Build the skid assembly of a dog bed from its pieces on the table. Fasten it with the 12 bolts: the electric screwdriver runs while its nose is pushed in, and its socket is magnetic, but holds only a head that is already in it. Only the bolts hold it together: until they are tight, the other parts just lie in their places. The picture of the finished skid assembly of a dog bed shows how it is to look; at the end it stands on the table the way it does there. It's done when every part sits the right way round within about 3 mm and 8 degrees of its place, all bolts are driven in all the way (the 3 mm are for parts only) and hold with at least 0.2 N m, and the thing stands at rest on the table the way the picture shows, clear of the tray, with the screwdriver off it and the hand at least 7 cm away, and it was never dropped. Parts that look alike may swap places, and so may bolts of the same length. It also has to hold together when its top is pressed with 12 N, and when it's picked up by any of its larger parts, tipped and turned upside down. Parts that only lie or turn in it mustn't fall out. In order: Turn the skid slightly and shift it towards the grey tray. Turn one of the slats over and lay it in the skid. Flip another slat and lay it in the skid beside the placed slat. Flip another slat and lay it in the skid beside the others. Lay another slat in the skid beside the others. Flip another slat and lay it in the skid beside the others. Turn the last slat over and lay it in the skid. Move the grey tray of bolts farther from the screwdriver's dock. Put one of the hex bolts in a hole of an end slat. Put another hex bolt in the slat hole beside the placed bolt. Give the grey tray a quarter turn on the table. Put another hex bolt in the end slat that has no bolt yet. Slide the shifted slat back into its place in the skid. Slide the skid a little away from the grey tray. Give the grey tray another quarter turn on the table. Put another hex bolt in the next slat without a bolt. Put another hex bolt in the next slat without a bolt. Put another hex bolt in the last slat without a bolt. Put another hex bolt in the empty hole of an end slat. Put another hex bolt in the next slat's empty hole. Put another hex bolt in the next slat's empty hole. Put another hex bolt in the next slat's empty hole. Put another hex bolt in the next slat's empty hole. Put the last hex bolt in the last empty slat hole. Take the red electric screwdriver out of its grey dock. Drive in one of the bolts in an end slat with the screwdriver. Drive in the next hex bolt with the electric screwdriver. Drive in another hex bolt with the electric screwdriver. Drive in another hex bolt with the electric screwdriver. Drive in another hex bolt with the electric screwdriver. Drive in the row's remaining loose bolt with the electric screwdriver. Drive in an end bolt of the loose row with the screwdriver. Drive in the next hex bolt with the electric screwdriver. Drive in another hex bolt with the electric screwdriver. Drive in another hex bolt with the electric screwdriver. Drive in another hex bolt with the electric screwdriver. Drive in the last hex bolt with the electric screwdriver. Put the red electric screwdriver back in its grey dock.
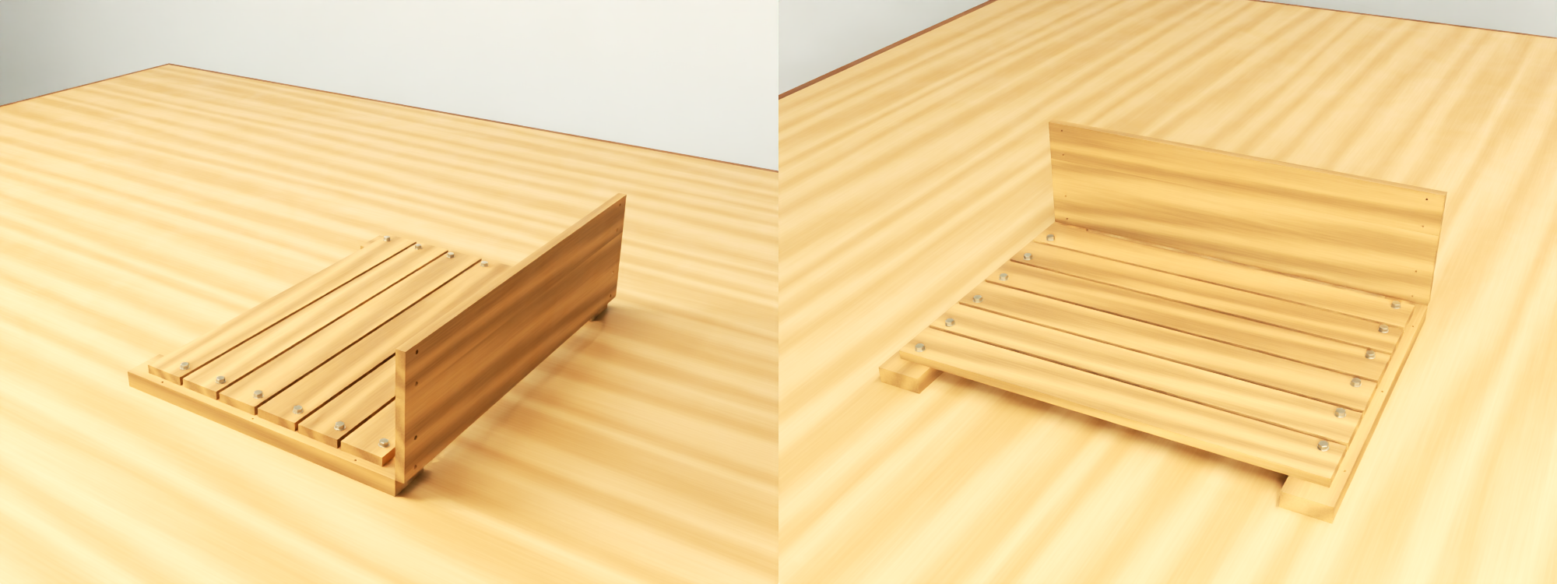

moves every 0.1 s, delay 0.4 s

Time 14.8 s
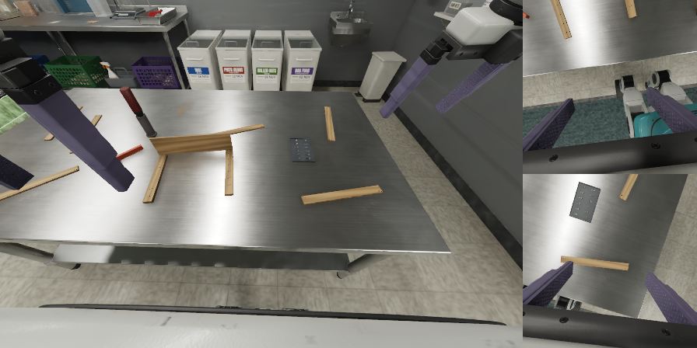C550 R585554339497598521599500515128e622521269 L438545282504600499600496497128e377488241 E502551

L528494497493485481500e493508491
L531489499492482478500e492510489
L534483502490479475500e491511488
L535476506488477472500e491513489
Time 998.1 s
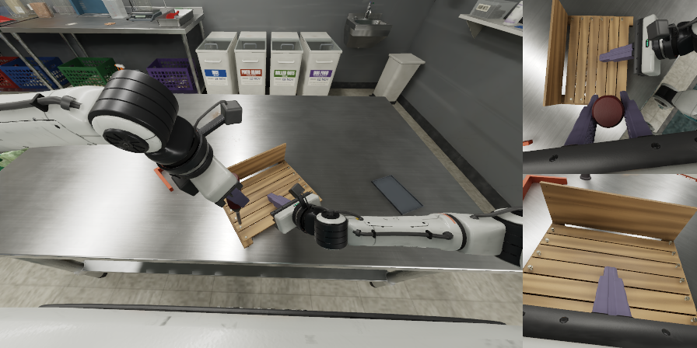C550 R507628329459561568585499552000e608569274 L484587305527594522565499424037e395532292 E502551

hold
hold
hold
hold
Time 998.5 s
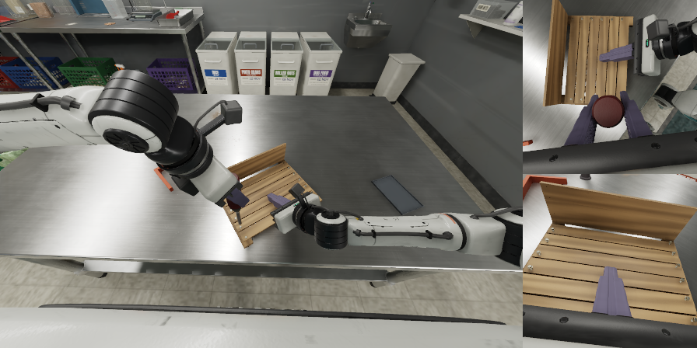C550 R507628329459561568585499552000e608569274 L484587305527594522565499424037e395532292 E502551

hold
hold
hold
hold
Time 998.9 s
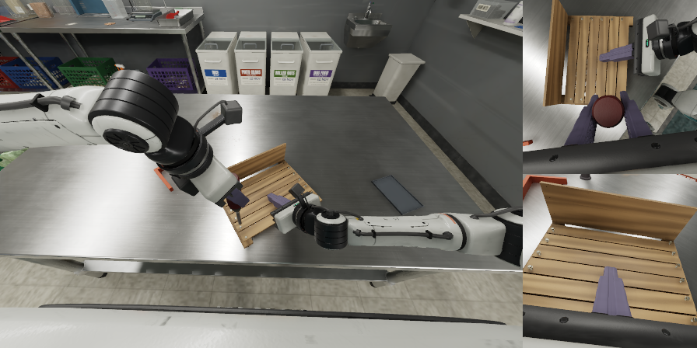C550 R507628329459561568585499552000e608569274 L484587305527594522565499424037e395532292 E502551

hold
hold
hold
hold
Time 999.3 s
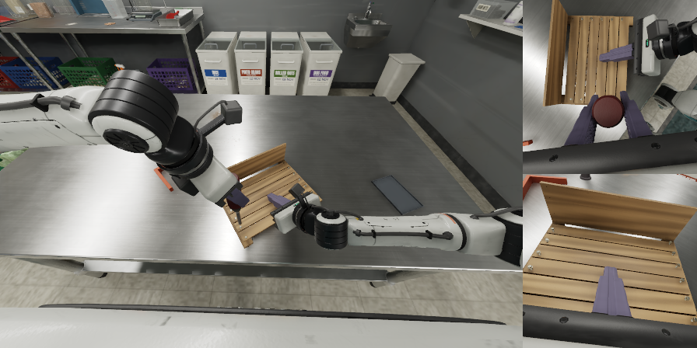C550 R507628329459561568585499552000e608569274 L484587305527594522565499424037e395532292 E502551

hold
hold
hold
hold
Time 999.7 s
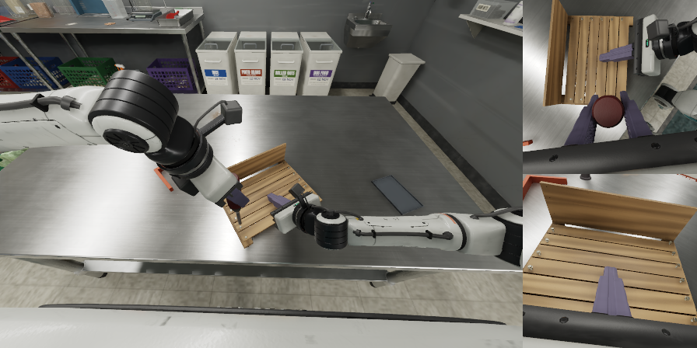C550 R507628329459561568585499552000e608569274 L484587305527594522565499424037e395532292 E502551

hold
hold
hold
hold
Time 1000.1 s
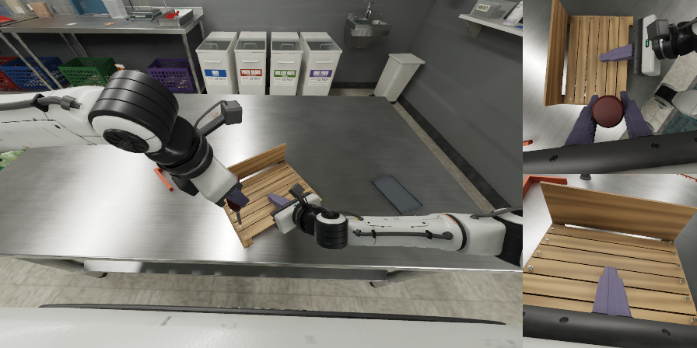C550 R507628329459561568585499552000e608569274 L484587305527594522565499424037e395532292 E502551

hold
hold
hold
hold
hold
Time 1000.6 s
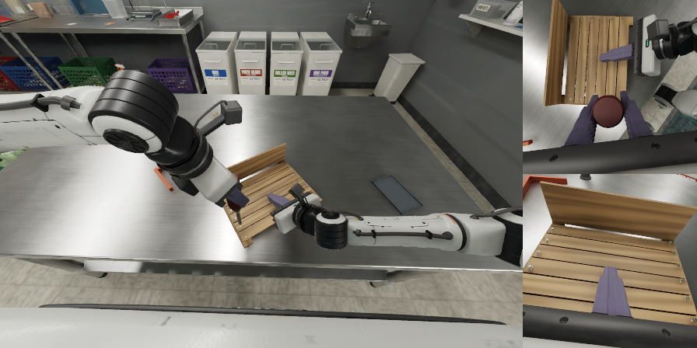C550 R507628329459561568585499552000e608569274 L484587305527594522565499424037e395532292 E502551

hold
hold
hold
hold
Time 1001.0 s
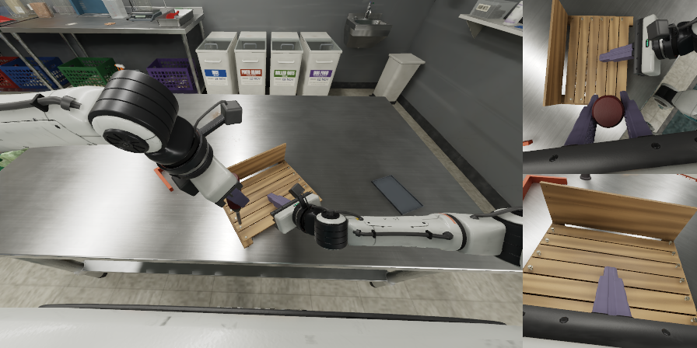C550 R507628329459561568585499552000e608569274 L484587305527594522565499424037e395532292 E502551

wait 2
L500503500
L500508500
L499512500
L499513500
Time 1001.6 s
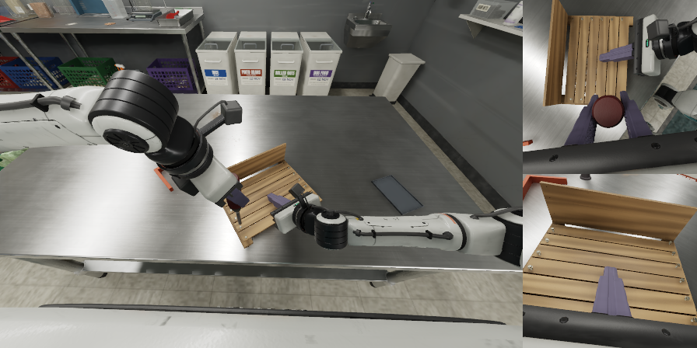C550 R507628329459561568585499552000e608569274 L484587305527594522565499424037e395532292 E502551

L500511500
L500508500
L500507500
L500508500
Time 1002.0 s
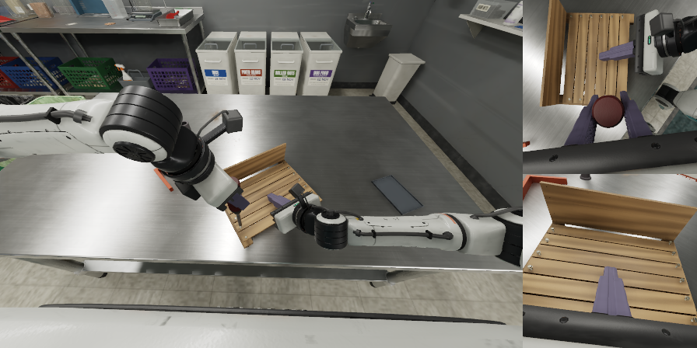C550 R508628329459561568585499552000e608569274 L484592305527594522565499424037e394535292 E502551

L500508501
L500508501
hold
hold
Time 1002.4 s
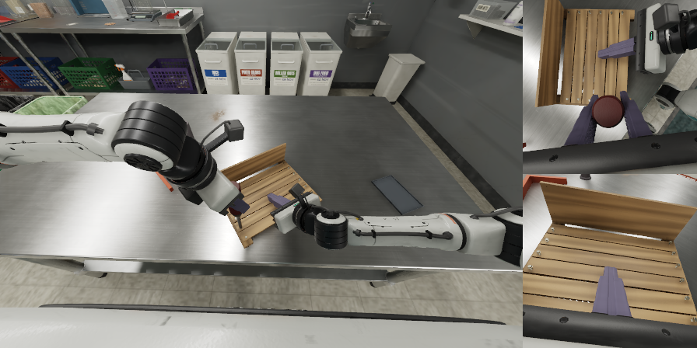C550 R508628330459561568585499552000e608569274 L484595305527594521565499424037e394537292 E502551

L499506500
hold
hold
hold
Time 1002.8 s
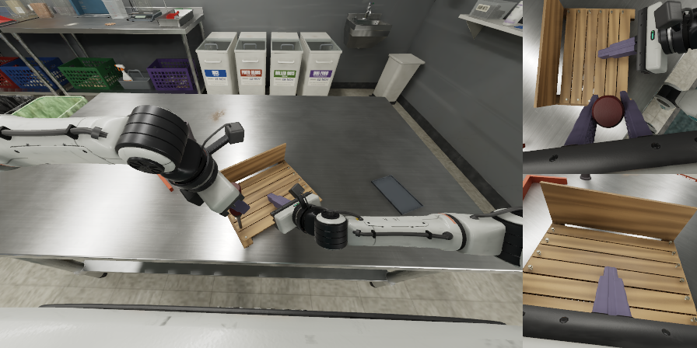C550 R508628330459561568585499552000e608569274 L484596305527594522565499424037e394537292 E502551

hold
hold
hold
hold
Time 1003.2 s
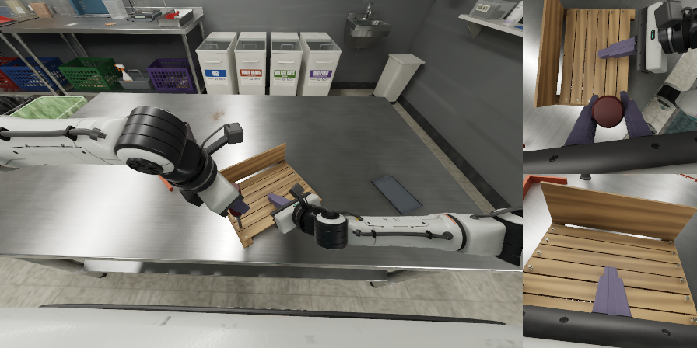C550 R507628330459561568585499552000e608569274 L484596305527594522565499424037e394538291 E502551

L500506500
hold
hold
L499506500
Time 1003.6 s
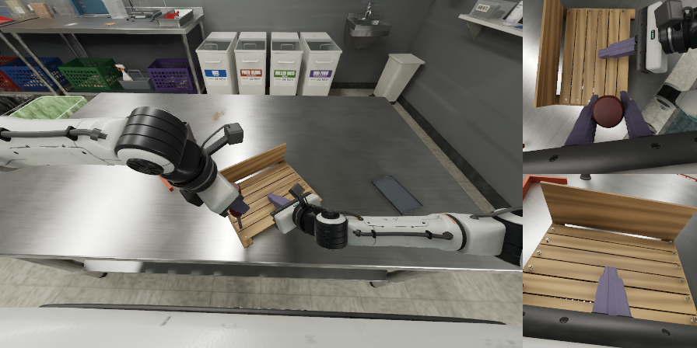C550 R508628329459561568585499552000e608569274 L484596305527594522565499424037e394538291 E502551

hold
L500507500
hold
hold
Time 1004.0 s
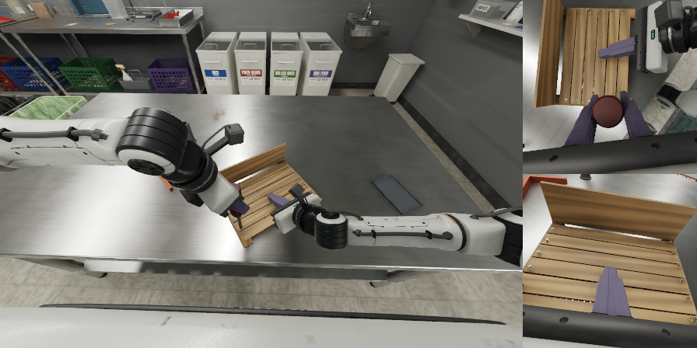C550 R508628329459561568585499552000e608569274 L484596305527594522565499424037e394538292 E502551

L499507500
hold
L500507500
L500508500
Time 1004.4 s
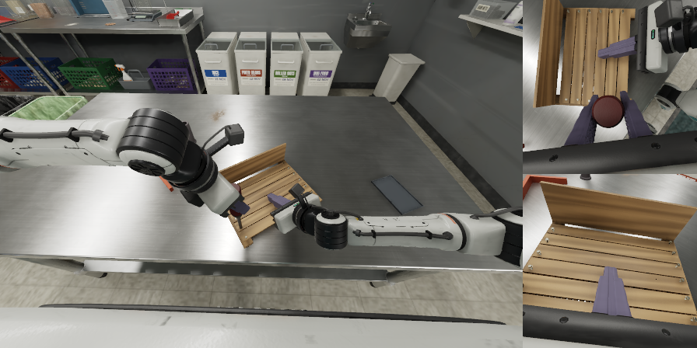C550 R508628330459561568585499552000e608569274 L484596305527594522565499424037e394538292 E502551

hold
hold
L499508500
hold
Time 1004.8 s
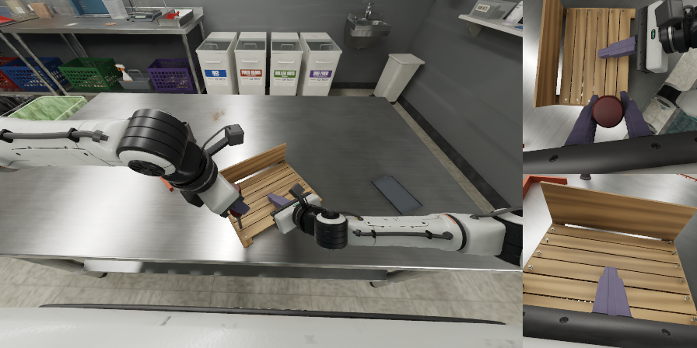C550 R508628330459561568585499552000e608569274 L484596305527594522565499424037e394538292 E502551

hold
L500508500
hold
hold
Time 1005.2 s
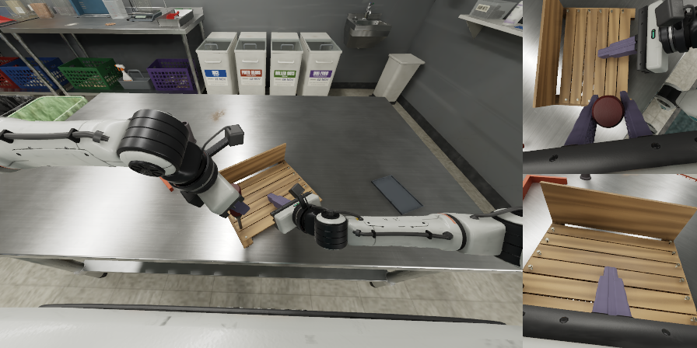C550 R508628330459561568585499552000e608569274 L484597305527594522565499424037e394538292 E502551

hold
hold
hold
hold
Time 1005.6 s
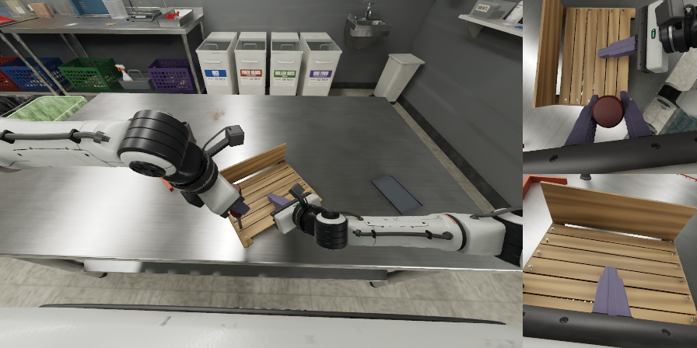C550 R508628330459561568585499552000e608569274 L484597305527594522565499424037e394538292 E502551

hold
hold
hold
hold
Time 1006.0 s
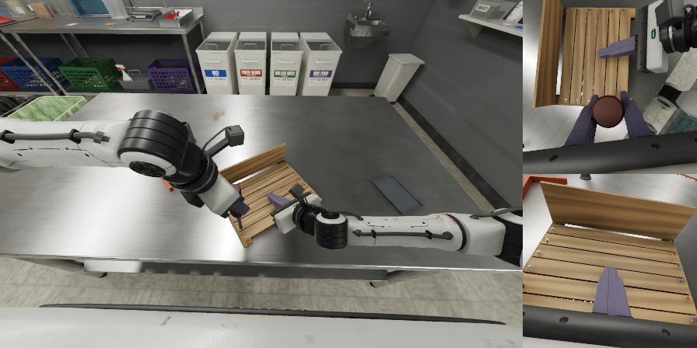C550 R508628330459561568585499552000e608569274 L484597305527594522565499424037e394538292 E502551

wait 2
L499505500
L499502500
L500497500
L500492500
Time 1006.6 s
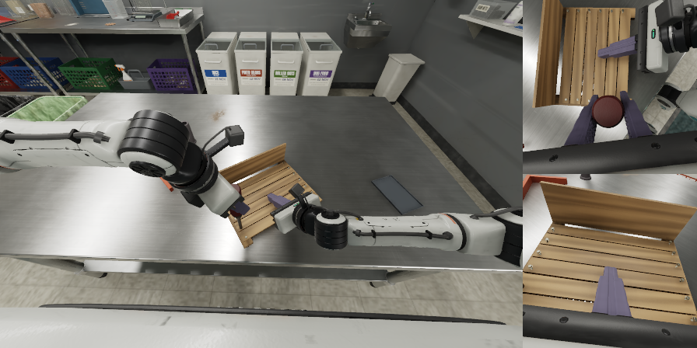C550 R508628330459561568585499552000e608569274 L484597305527594522565499424037e394538292 E502551

L500486501
L498480503
L495481510
L492485515
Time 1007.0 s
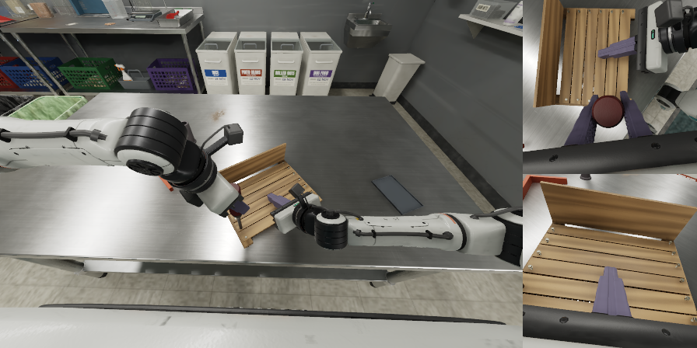C550 R507628329459561568585499552000e608569274 L484596305527594522565499424037e394537291 E502551

L491491516
L491497513
L495499508
hold
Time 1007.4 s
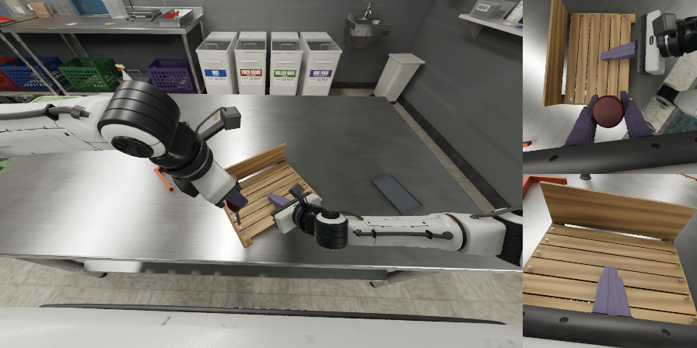C550 R508628329459561568585499552000e608569274 L483588308527594522565499424037e393534290 E502551

hold
hold
hold
hold
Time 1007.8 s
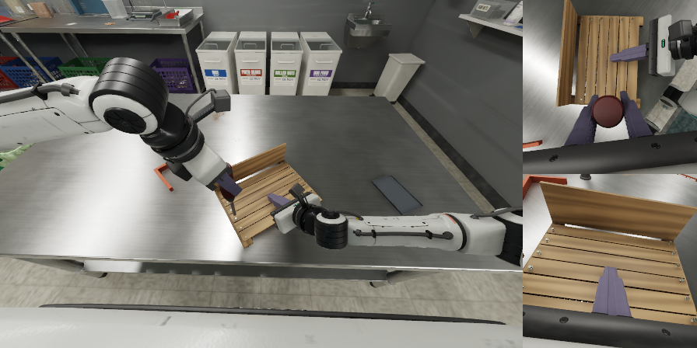C550 R508628329459561568585499552000e608569274 L480587312527594522565499424037e391534289 E502551

hold
hold
hold
hold
